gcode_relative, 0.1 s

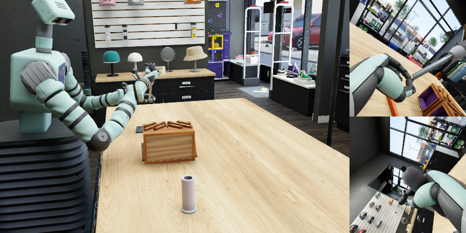R 500 71 356, -11 86 51, 99 14 -2, 0, tips 11 47 97, 18 24 95, 5 35 64. L 497 100 176, 18 -98 -7, -98 -18 0, 0, tips 15 -34 90, 16 -45 92, 5 -36 58. Base. Camera 354 -1507 543, 16 95 -27, 99 -17 -3

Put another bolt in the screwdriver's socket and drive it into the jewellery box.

T1 G91 G1 X-0.5 Y1.7 Z-0.4 A-0.6 B-0.4 C0.7 S0.0
